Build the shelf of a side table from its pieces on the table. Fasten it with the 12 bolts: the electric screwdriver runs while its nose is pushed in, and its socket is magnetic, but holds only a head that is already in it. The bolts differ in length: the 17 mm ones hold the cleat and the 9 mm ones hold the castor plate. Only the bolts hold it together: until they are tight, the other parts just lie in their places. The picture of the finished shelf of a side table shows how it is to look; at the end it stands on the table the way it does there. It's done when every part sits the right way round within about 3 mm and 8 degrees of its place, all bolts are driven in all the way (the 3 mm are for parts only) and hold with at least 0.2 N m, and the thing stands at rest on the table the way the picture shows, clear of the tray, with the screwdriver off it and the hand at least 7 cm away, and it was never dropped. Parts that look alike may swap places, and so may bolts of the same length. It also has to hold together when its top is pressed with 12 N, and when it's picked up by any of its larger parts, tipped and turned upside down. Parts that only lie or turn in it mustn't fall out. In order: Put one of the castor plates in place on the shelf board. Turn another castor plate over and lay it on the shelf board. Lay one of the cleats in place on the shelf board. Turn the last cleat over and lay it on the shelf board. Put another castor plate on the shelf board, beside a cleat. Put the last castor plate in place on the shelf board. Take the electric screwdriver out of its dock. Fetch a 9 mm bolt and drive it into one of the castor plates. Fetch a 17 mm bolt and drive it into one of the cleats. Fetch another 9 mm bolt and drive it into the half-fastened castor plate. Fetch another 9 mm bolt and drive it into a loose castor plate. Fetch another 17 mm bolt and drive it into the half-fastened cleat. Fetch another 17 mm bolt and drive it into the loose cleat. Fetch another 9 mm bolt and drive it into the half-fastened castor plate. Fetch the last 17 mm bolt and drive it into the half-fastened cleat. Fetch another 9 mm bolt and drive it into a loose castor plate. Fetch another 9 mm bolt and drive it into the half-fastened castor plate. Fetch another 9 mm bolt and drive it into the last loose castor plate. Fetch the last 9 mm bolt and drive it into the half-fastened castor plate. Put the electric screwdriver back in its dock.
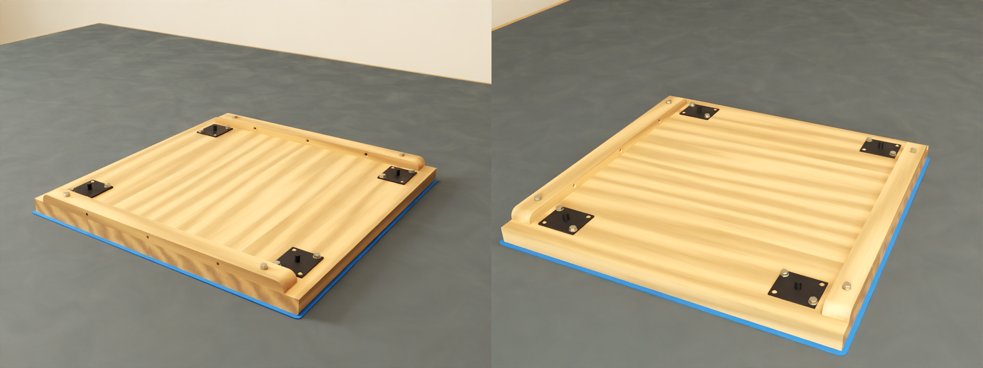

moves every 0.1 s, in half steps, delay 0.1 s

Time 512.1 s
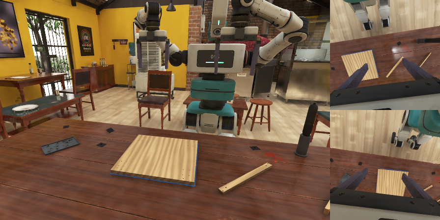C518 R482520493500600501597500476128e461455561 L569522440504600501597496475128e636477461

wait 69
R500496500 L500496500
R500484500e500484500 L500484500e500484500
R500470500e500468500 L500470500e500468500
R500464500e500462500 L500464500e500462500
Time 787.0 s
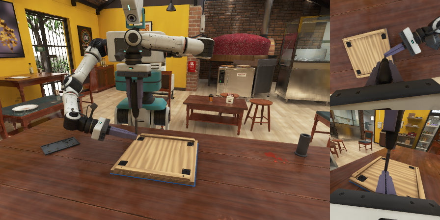C518 R467585434594532514514500401001e374545490 L463556434496600498404497528030e537496457

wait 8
R500500500500500500514
R500500500500500500507
hold
hold
hold
hold
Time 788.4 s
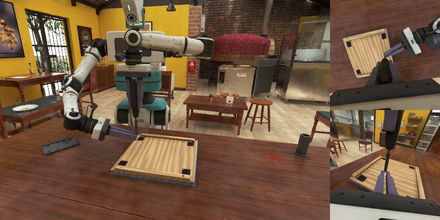C518 R467585434594532514514500401011e374545490 L463556434496600498404497528030e537496457

L500496500
R494498499 L504494501
R486498499 L515490503500502502500
R469502499494500503500 L532490506500508500500
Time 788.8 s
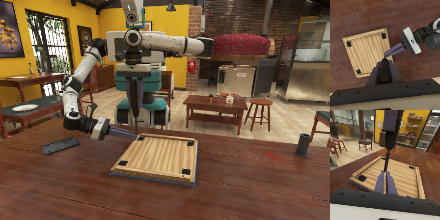C518 R467585434594532514514500401007e373544490 L464556434496600498404497528030e538496457

R453504498487498508503 L551494511500514500500
R433506500478496514500 L572502514502522500500
R419508504471492519500 L586510513502528500500
R412508506462490527500 L592514516500532500500
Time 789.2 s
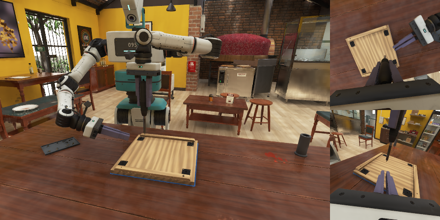C518 R457586434591539511516491402007e366543492 L475555437495600499408496538030e548496461

R406506507457488532500e419458527 L595514519500534498500
R402510509457484534500 L597514519502534498500
R400514510459482534500 L596514515502534500500
R398514508462480535500 L596514511500534500500
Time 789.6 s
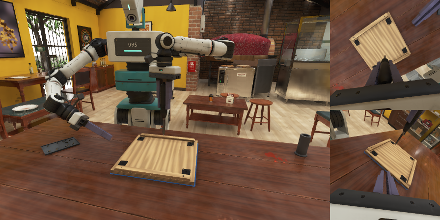C518 R436589437579561503530466411010e349535498 L496559441495600500420497561030e566498473

R397508504464478537500 L596516511500532498500
R395508505466474539500 L585522511502528498500
R393508505468472538500 L573528511502524500500
R395504505471472540500 L552528507500518500500
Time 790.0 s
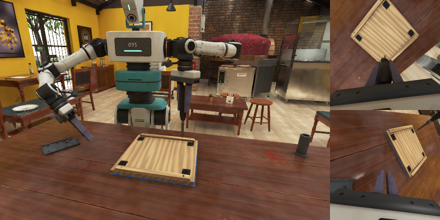C518 R413593439559581494555455430010e337526505 L517563444496600501437496578030e579498488

R396502509473472541500 L531522503500512498500
R394502511475470543500 L513516502500506498500
R392504511479470542500 L502510502
R394504509481468544500 L500504500
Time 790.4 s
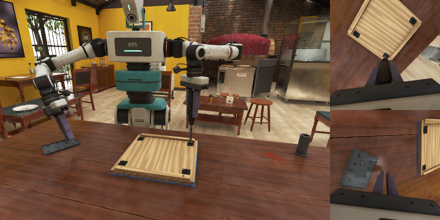C518 R389595441533593485582464455010e329519513 L525569445496600502446497584030e583499494

R400504510485468543500
R415508511489474539500
R430510508492478532500
R450518507494484523500
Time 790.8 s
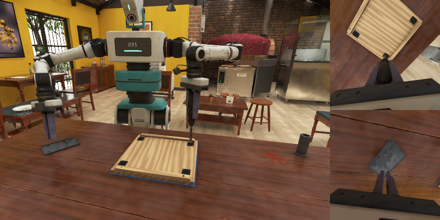C518 R366597443507597478597488479010e325514519 L525570445496600502446497584030e583500494

R470522501497492515500
R486520501
R496516499
R500508498500500500500
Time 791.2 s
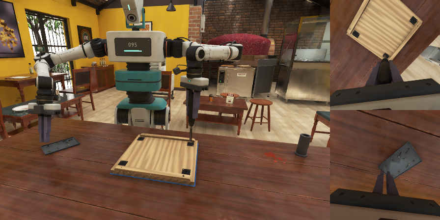C518 R357601444497597475599500487010e325514521 L525570445496600502446497584030e583500494

hold
hold
hold
hold
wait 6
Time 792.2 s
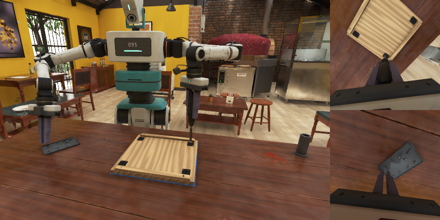C518 R357602444497597475599500487010e325515520 L525570445496600502446497584030e583500494

hold
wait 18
R500502502 L498500500
R501506504500502500500 L494500499
R499512508500506500500 L489502498
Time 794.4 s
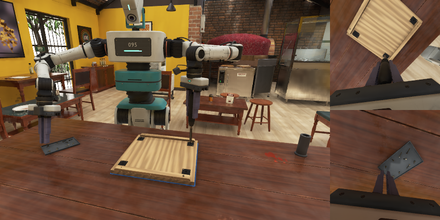C518 R357602444497597475599500487010e325515520 L525570445496600501446497584030e583500494

R498516511500508500500 L487504496
R497518509500506500500 L489506496
R501516504 L493504497
R502512500500502500500 L498502498
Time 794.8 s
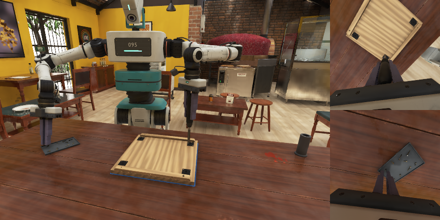C518 R357605446496597476598500483010e325516521 L523571445496600502446497584030e582500491

R502510498 L500502498
R502508498 L500502498e500494500
R500504500 L498504500
R500502502500500500497
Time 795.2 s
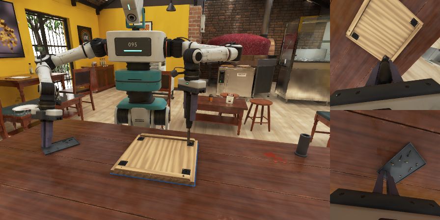C518 R358608445495597476598500482010e326517520 L523572444496600502446497584030e581500491

L498502502
hold
hold
hold
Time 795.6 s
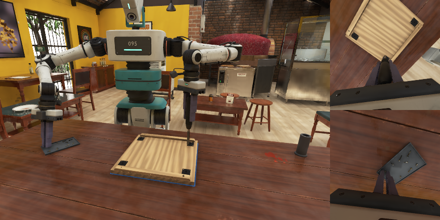C518 R358608446495597476598500482006e326516520 L522573444496600501446497584030e581500491

hold
R500500500500500500497
hold
hold
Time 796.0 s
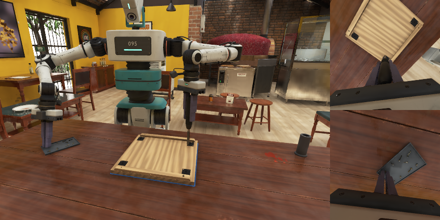C518 R358608446495597476598500482006e326516520 L522573444496600501446497584030e581500491

R500500500500500500507
hold
hold
hold
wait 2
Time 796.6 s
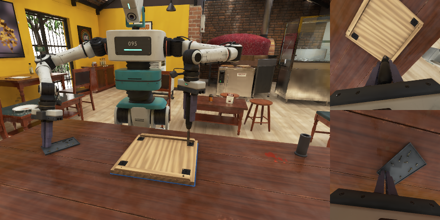C518 R358608446495597476598500482006e326516520 L522573444496600501446497584030e581500491

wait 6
R500498500 L502502500
R500498502 L502506500
R505498503
R509498504 L502502498
R509500504
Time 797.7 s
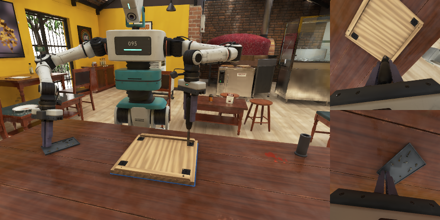C518 R358607446495597476598500482006e326516520 L523573444496600502446497584030e581500491

R503500504500500500514 L504502499
R500500502500500500504 L505502503
L503500506
L501500504
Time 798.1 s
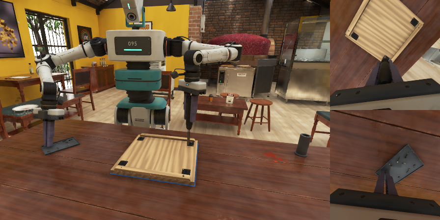C518 R359607447495597476598500482006e326516520 L523573444495600501446496584030e582500492

L497500505
L496500503
L498502498
R500494498 L499502496502500502500
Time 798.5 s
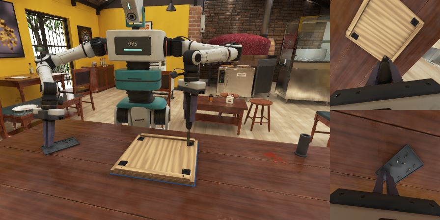C518 R359607447495597476598500482010e326516520 L522573445496600500446498584030e582500492

R500488498502500500500 L501502496
R499484496510500498500 L502504498
R501484492520500496503 L502508500
R500486490522500496500 L500512500
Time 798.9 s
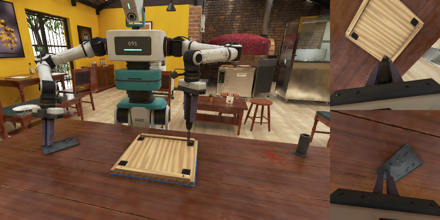C518 R359605446496598479598500482010e326516519 L523573444496600502446496584030e581500491

R501490492520500496500 L500512502
R499494494512500498500 L500512502
R500498498504500499495
hold
